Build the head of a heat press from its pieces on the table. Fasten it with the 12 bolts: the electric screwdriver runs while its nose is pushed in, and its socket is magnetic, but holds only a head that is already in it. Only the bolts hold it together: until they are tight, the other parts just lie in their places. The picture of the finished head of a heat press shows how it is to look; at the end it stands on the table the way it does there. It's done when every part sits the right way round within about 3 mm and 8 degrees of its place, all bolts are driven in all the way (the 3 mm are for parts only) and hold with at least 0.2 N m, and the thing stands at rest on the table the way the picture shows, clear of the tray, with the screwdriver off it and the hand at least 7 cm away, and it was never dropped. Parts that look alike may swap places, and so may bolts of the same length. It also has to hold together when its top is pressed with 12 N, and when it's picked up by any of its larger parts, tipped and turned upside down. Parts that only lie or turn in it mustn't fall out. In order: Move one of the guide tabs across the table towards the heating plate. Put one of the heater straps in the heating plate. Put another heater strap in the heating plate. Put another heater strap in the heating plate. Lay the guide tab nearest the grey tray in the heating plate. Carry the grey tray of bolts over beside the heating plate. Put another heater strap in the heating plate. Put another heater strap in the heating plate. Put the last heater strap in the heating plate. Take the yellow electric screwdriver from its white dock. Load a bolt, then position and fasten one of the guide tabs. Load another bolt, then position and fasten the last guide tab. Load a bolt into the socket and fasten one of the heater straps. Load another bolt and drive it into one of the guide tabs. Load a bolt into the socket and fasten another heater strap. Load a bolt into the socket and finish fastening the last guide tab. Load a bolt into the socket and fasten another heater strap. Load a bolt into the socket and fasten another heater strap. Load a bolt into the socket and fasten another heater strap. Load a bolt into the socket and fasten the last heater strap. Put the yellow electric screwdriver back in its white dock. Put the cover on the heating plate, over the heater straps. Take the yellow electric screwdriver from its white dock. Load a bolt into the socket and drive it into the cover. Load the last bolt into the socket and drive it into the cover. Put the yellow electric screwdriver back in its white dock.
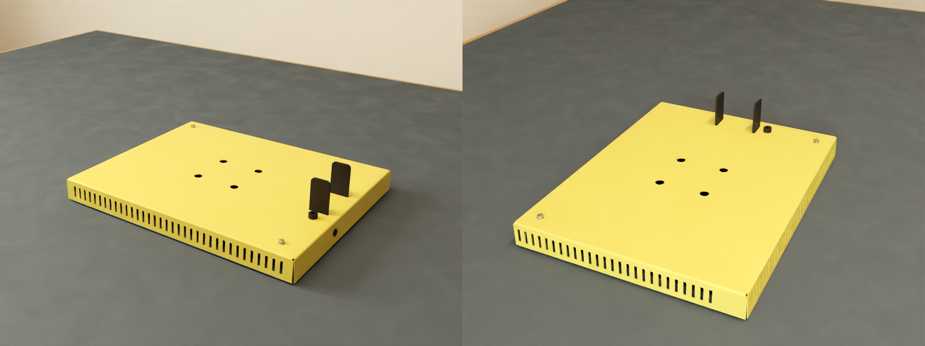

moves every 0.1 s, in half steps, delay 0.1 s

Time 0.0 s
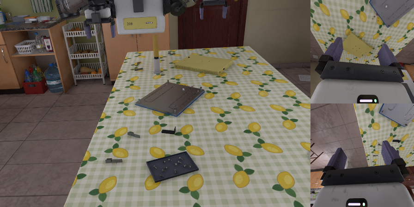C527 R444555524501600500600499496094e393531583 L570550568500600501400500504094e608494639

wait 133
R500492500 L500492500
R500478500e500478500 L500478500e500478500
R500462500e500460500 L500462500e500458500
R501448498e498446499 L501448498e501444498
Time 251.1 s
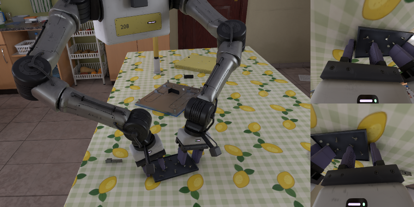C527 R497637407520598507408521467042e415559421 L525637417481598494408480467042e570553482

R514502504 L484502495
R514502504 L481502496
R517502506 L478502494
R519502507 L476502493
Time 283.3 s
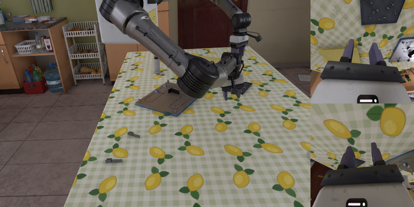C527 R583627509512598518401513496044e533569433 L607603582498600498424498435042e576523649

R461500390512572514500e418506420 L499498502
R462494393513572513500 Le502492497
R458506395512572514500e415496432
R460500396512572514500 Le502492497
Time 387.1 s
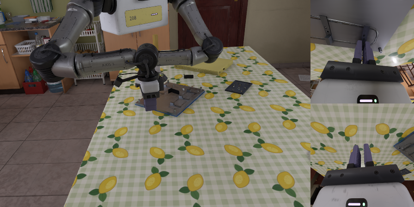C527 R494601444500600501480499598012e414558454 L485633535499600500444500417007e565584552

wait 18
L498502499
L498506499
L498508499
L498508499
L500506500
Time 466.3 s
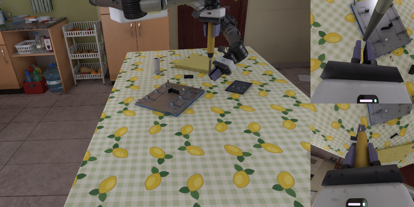C527 R561562532500600501424500564031e481525529 L565613533426556462454499589011e602572631

R476482493 L511494509512496503533
R453492488 L493498508526492507500
R433498483 L473502507541490509500
R411500477 L457502505558484509500
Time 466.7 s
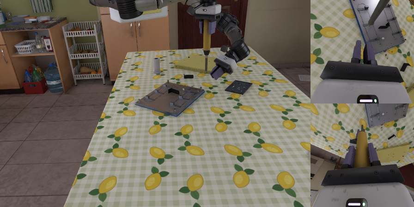C527 R555559530501600501424500564031e476524526 L566612535426558467451486586011e603570632

R397500473 L448502506571478510500
R392500470e396504460 L443504510580472506500e494474452
R392500470 L439508512585470502500
R391500471 L442506511585468498500
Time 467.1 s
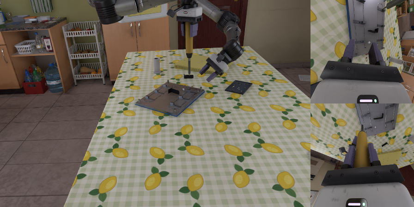C527 R537559526501600501424500564031e457526518 L556613537426565484442449564040e602566624

R393500473 L442508511586466493500
R394500474 L441506513585464486500
R401500475 L441506513584464481500e469478439
R415498479 L442504511582464477500
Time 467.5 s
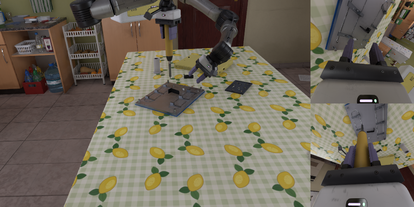C527 R512560519501600501424500565031e434527513 L542614540431571512428430501044e598563612

R432498485 L444504511579464473500
R454498491 L443502512576464467500
R473498495 L446504512571464464500
R488498497 L454508510561470465500e452486452
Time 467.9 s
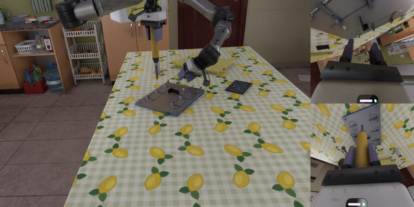C527 R500560517501600501424500565031e420528514 L532615543439572533423456454044e589559600

L463516508549476469500
R501498498 L472522504533482476500
L480528502521488485500
L492524502511494493500
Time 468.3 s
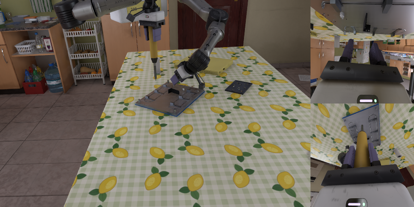C527 R498560516500600501424500564031e418528514 L523618544447569549429496429044e580558592

L500516500
hold
hold
hold
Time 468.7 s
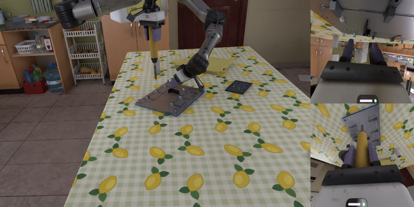C527 R498560516501600501424500565031e418528514 L522621544448569551430500428044e576560591

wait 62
L500506500501500498472
L500516500
L500528500500500500500
L498534499
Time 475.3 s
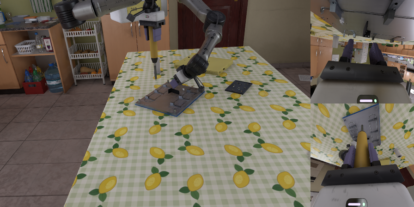C527 R498560516501600501424500565031e418528514 L522623544448569551430501428042e576560590

L498532499
L498520499
L501510498
L503504499
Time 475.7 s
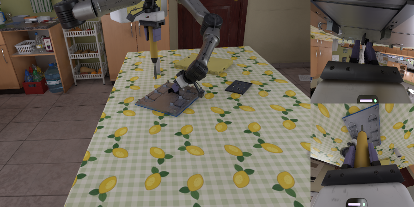C527 R498560516500600501424500565031e418528514 L522629544448569551430500428016e572563590

hold
L500500500500500500484
hold
hold
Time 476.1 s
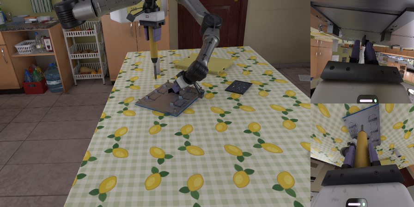C527 R498560516501600501424500565031e418528514 L522629544448569551430500428016e572564590

hold
hold
hold
hold
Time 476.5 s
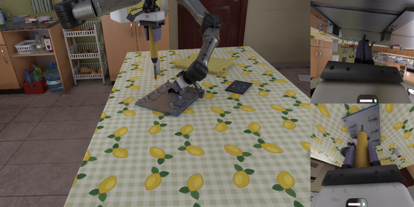C527 R498560516501600501424500565031e418528514 L522629544448569551430500428001e572564590

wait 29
L500496500
L501492498
L501482498
L503470499497500501500
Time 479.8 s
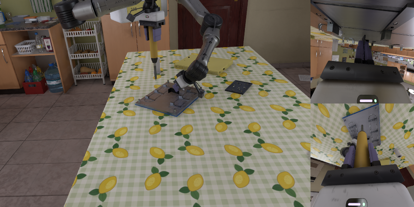C527 R498560516501600501424500565031e418528514 L522629544448569551430500428001e572563590

L505462503493502503500e534476506
L508466507482506506500
L510476511470510510500
L512490519456516515500
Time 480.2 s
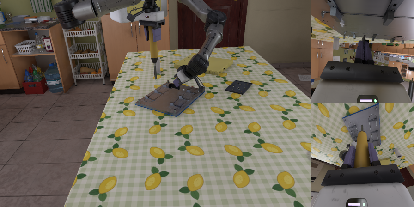C527 R498560516501600501424500565031e418528514 L523622545448571547429495430001e579559592

L518498525441522516500
L525500529428528515500
L526498530423532512500
L528496531420536505500
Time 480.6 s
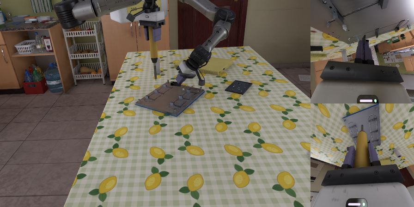C527 R498560516501600501424500565031e418528514 L526621549446579529423467446001e593559604

L528498531418536500500e560494583
L528496531420536494500
L529494529422536486500
L529494529424536479500
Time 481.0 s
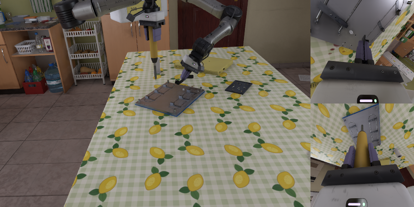C527 R498560516501600501424500565031e418528514 L533620556447584490415447501001e606559622

L527496528427534474500
L526500527433530471500
L523504523442526472500
L520512517456518476500
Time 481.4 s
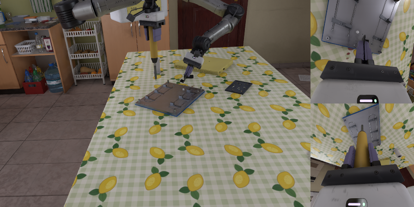C527 R498560516501600501424500564031e418528514 L538620562455579458414475544001e613559638

L514520511469512481500
L507526504483506490500
L504528500491502495500
L503520499
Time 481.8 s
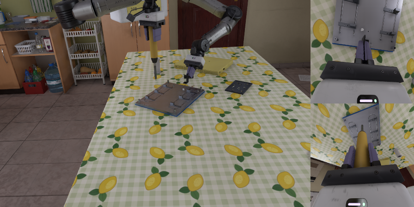C527 R498560516501600501424500565031e418528514 L542623565460573444417499556001e612563647

L502512501
hold
hold
hold
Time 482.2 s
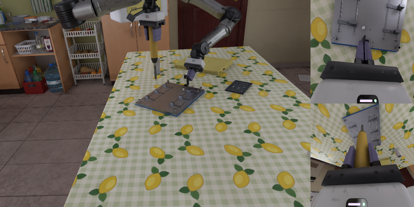C527 R498560516501600501424500565031e418528514 L542626565461572443417500556001e612565648

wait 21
L501502498
L503504499
L503508499
L503508499
L501508498
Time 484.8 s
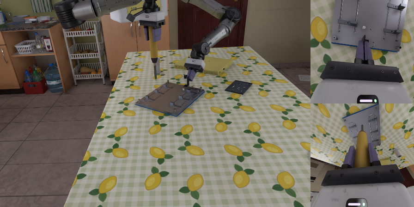C527 R498560516501600501424500565031e418528514 L542627565461572443417500556001e611565648

L500506500
hold
hold
hold
hold
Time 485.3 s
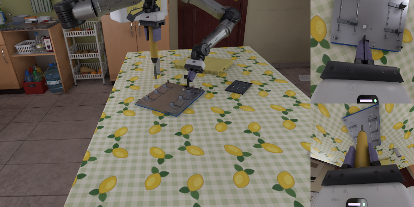C527 R498560516501600501424500565031e418528514 L542628565461572443417500556001e611565648

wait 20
R502500504
R508502510
R517510522
R528518535
R539524552
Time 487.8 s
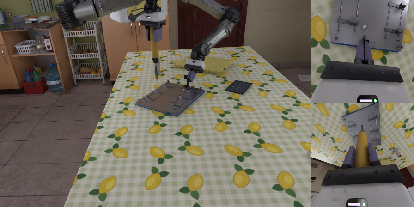C527 R499560518501600501424500565031e420529514 L542628565461572443417500556001e611565648

R548528564e554512500
R553532572
R554536577
R556538581
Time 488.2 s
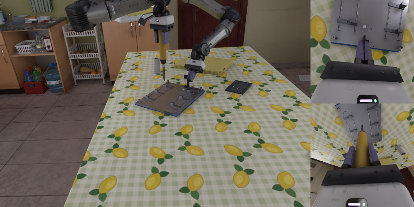C527 R509567531500600501424500565031e430532514 L542628565461572443417500556001e611565648

R557538579
R558538577
R559538573
R554538565
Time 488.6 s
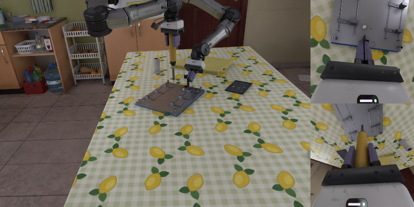C527 R521576547500600501424500565031e446538517 L542628565461572443417500556001e611565648

R550536553
R543536540
R540536531
R529530518
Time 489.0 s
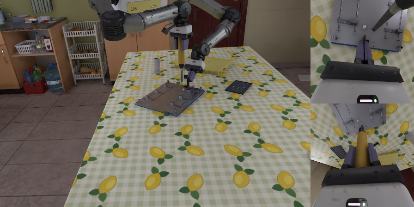C527 R532584559500600501424500565031e459544522 L542628565461572443417500556001e611565648

R516518508
R507506500
hold
R500498500
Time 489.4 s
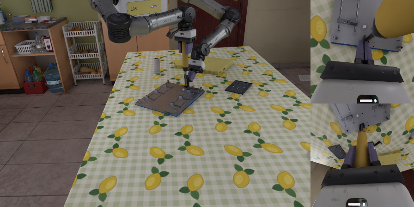C527 R536589562501600501424500565031e463547525 L542628565461572443417500556001e611565648

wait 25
R501498498
R501500498
hold
R500502500
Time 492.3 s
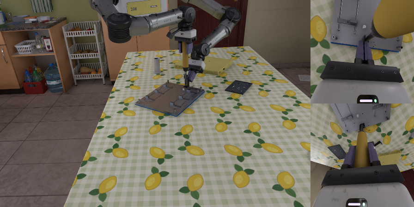C527 R536589562501600501424500565031e463547525 L542628565461572443417500556001e611565648

R501504498
R500506500
R499504502
R497504501
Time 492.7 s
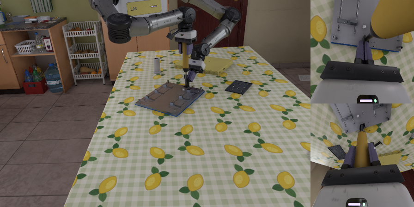C527 R536590561501600501424500564031e463547525 L542628565461572443417500556001e611565648

R497504498
R498504499
R500502500
R500502500
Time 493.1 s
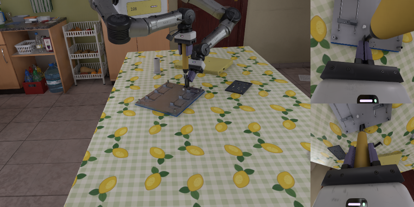C527 R536591561501600501424500564031e463548525 L542628565461572443417500556001e611565648

R501502503499500502500
R500502504
R496502502
R494502499
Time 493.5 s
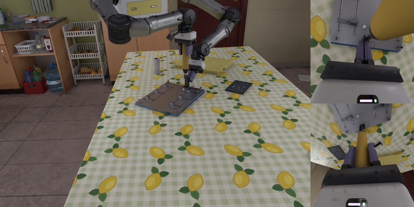C527 R536591562501600500424500565031e463548525 L542628565461572443417500556001e611565648

R495502497
R499502497
R503504499500500504500
R503504502
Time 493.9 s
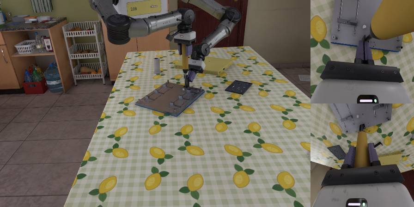C527 R536591562502600501424500564031e462548525 L542628565461572443417500556001e611565648

R500504504
R496506502
R497506501
R498506499
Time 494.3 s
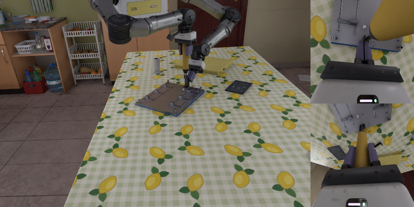C527 R536592562501600500424500564031e463548525 L542628565461572443417500556001e611565648

R498506499
hold
hold
hold
